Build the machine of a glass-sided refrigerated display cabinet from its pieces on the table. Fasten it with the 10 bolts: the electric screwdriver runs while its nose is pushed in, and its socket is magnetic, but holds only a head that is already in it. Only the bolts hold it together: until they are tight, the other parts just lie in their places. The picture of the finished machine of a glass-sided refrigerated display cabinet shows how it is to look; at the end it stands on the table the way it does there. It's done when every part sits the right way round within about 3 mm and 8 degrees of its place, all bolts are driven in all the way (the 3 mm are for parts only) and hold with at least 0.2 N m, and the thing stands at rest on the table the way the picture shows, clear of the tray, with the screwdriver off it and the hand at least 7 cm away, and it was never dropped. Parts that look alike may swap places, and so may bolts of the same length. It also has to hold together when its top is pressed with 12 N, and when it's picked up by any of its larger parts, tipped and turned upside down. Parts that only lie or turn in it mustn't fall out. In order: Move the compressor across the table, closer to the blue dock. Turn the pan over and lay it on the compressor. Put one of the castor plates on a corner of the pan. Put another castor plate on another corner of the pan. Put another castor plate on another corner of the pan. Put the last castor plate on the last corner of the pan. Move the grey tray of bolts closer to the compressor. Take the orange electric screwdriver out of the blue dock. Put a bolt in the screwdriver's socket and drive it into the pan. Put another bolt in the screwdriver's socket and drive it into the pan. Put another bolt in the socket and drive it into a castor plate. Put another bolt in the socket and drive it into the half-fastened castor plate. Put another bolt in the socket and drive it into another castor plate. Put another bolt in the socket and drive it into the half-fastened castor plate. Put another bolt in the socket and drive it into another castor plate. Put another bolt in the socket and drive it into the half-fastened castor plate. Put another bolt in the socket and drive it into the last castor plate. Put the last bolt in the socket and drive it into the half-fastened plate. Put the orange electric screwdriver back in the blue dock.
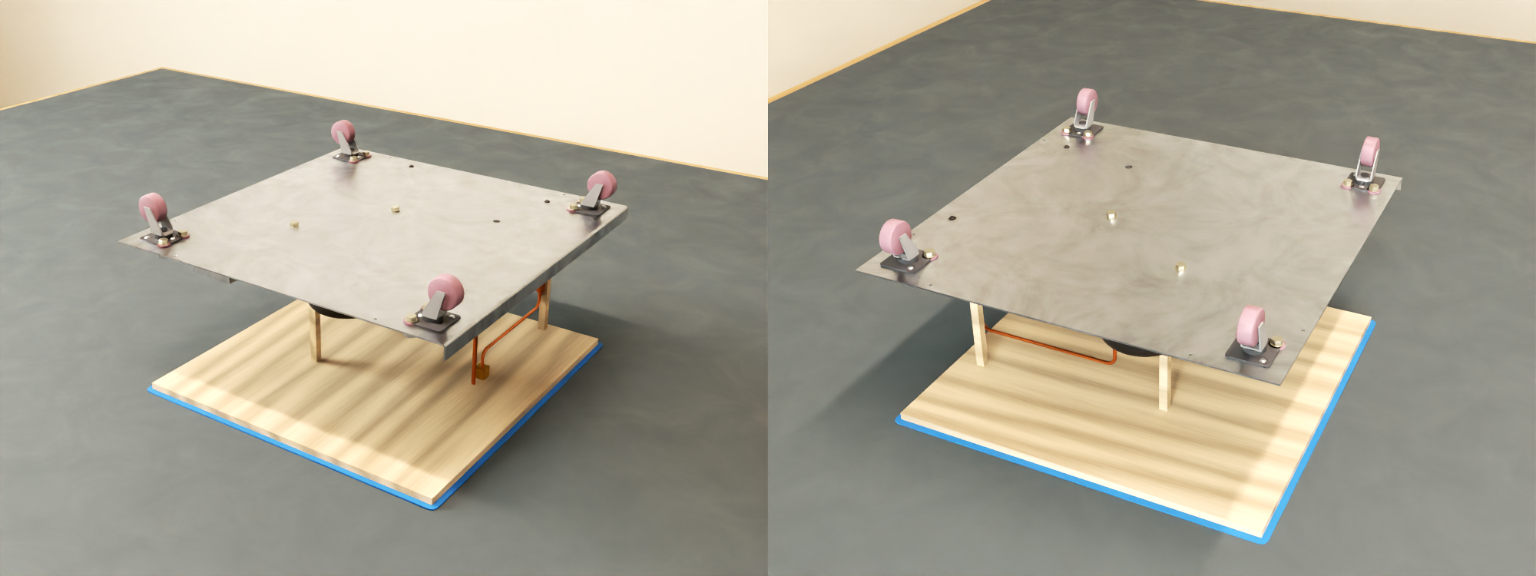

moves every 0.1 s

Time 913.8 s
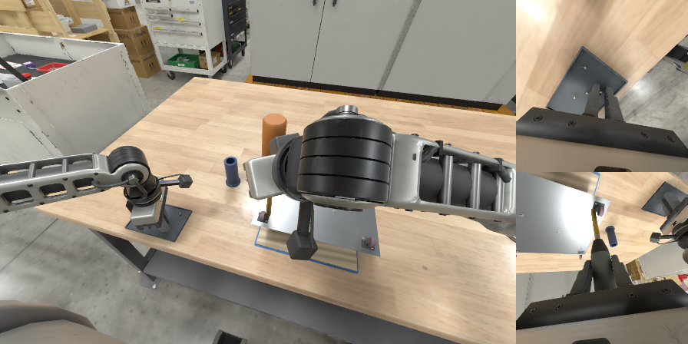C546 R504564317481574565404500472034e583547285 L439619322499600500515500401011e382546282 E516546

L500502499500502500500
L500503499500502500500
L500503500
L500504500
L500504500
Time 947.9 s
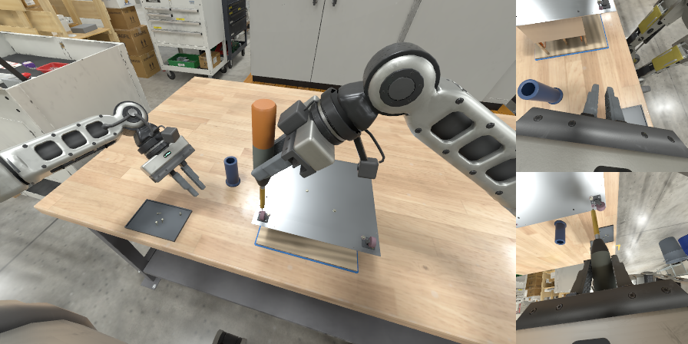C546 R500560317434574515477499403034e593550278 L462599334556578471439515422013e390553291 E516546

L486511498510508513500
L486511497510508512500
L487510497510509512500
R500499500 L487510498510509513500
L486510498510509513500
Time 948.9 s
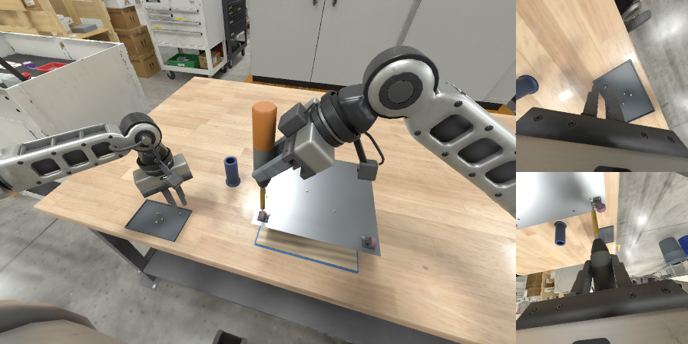C546 R500560317434574515477499403034e593551278 L448610332507600495413503451013e388550290 E516546

L492511499505504506500
L495513499503503504500
L498514500502502502503
R500499500 L500514500
L500511500500500501495
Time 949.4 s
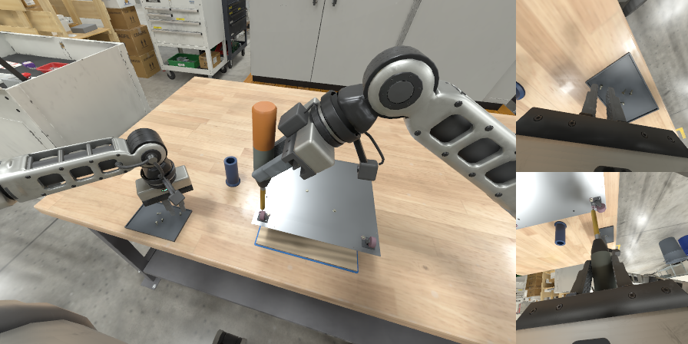C546 R500560317434574515477499403034e593551278 L445617332500600500410500455016e388551289 E516546

hold
L500501500
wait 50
R500500500
R499502500
R498503499
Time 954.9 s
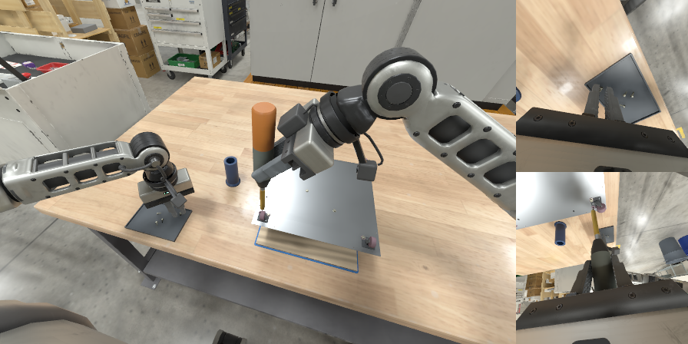C546 R499560317434574515477499403034e593551278 L445618332499600500411499455011e389552289 E516546

R498503499501500501500
R499503500
R500502500
R500502500
R500502499
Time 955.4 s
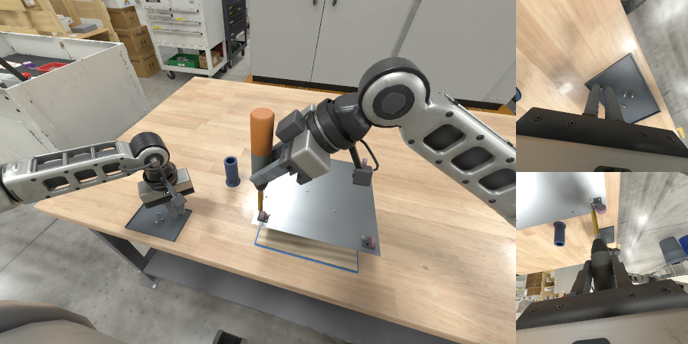C546 R499562317434573516477500403034e593552277 L445618332499600500411499455011e389552289 E516546

R501503499
R500499500
hold
hold
hold
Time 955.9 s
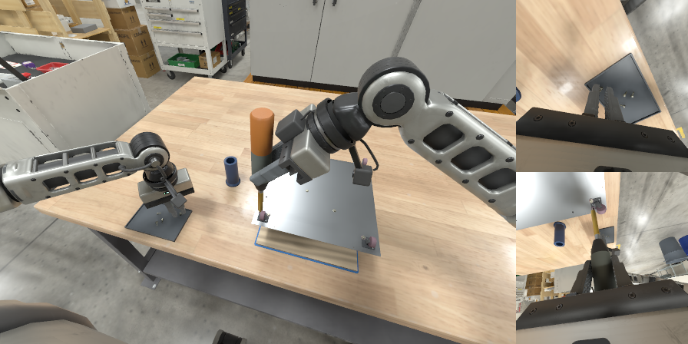C546 R499562317434573516477500403034e593552277 L445618332499600500411499455011e389552289 E516546

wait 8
R501499499
R501500499
hold
hold
R500500500
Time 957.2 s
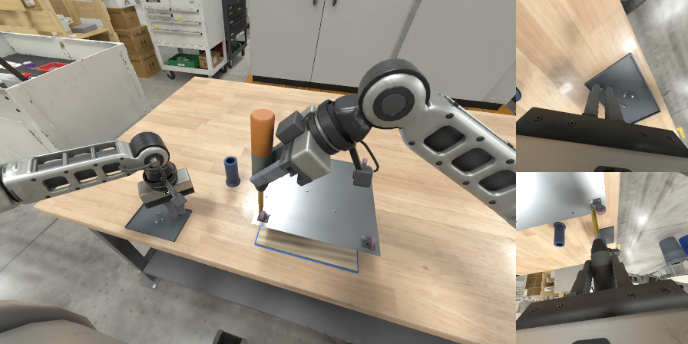C546 R499563316434573516477500403034e593552277 L445618332499600500411499455011e389552289 E516546

hold
R500500499
hold
R500500499
R501500499
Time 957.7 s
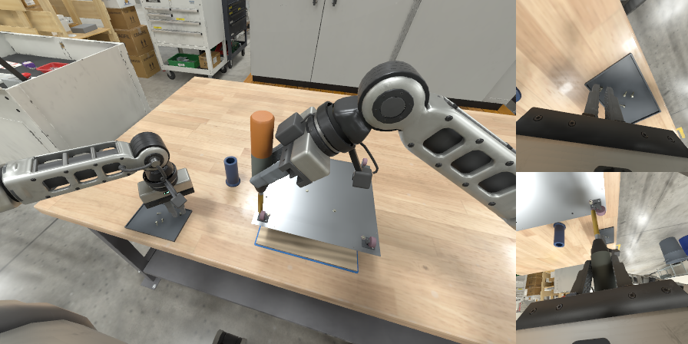C546 R499563316434573516477500403034e593553277 L445618332499600500411499455011e389552289 E516546

R502500499
R501500500
R501500501
R500500501
R500500501
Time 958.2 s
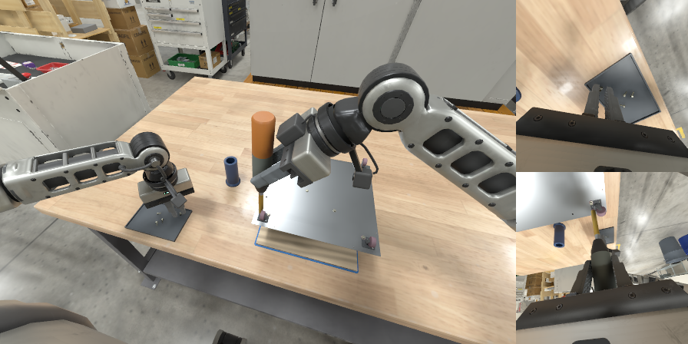C546 R499563316434573516477500403034e593553276 L445618332499600500411499455011e389552289 E516546

R499500500
hold
hold
R500500499
hold
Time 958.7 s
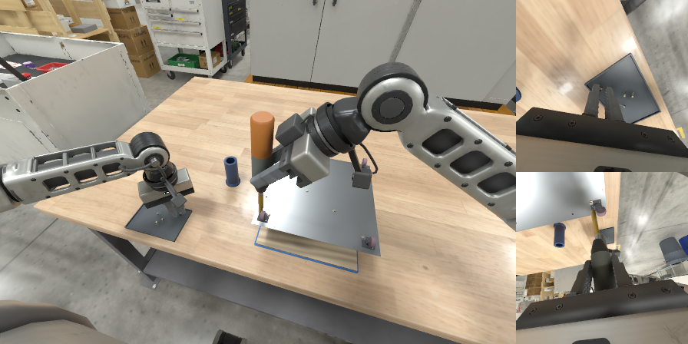C546 R499563316434573516477500403034e593553277 L445618332499600500411499455011e389552289 E516546

hold
R500500500
hold
Re494509499
hold
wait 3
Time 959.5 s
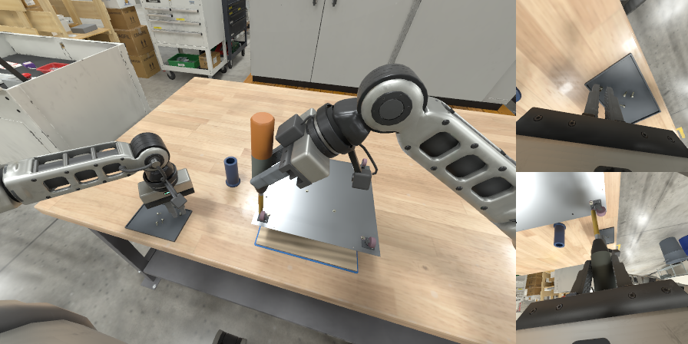C546 R499564316434573516477500403034e592555276 L445619332499600500411499455011e389552289 E516546

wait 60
L500500500500501500500
L500500500500502500500
L500500500500502500500
L500501500500502500500
L500501500500503500500
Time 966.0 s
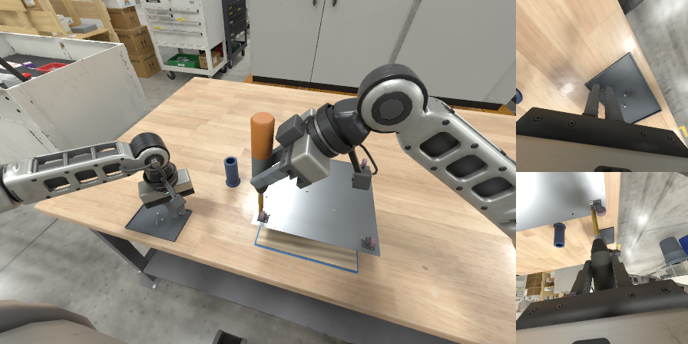C546 R499564316434573516477500403034e592555276 L445619332499600500409499458011e389552289 E516546

L500501500500503500500
L500500500500502500500
L499500500500502500500
L499500500500503500500
L500501500500503500500
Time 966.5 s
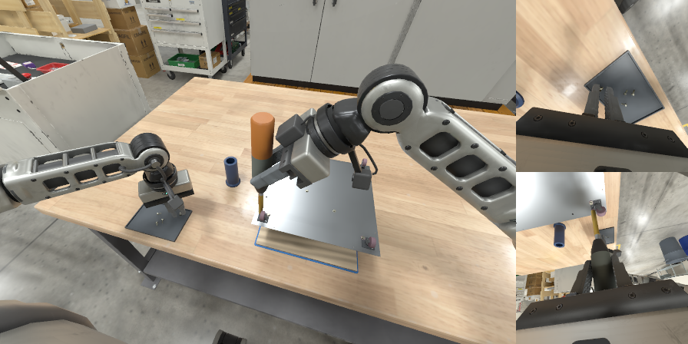C546 R499564316434573516477500403034e592555276 L445619332499600500407499462011e388552289 E516546

L500501500500502500500
L500500500500502500500
L500500500500503500500
L500501500500503500500
L500501500500502500500
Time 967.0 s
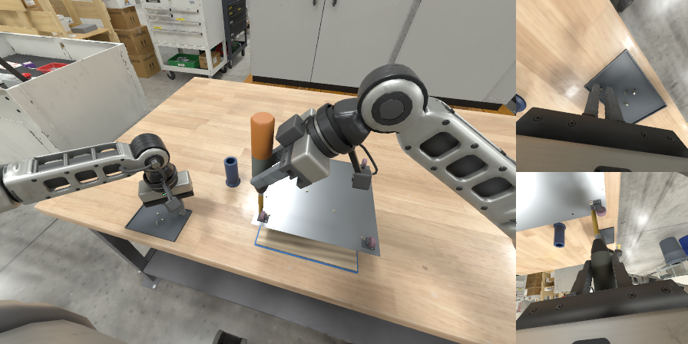C546 R499564316434573516477500403034e592555276 L445619332499600500405499468011e389552289 E516546

L500501500500502500500
L500500500500503500500
L500500500500503500500
L500500500500502500500
L500501500500502500500
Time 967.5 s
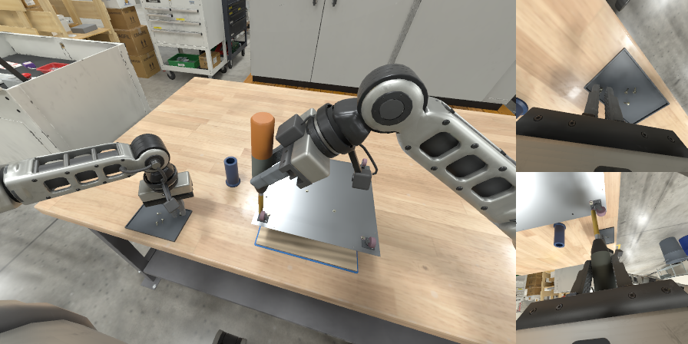C546 R499564316434573516477500403034e592555276 L445619332499600500404499472011e389552289 E516546

L500501500500503500500
L500500500500503499500
L500500500500502499500
L499500500500502500500
L499501500500503500500
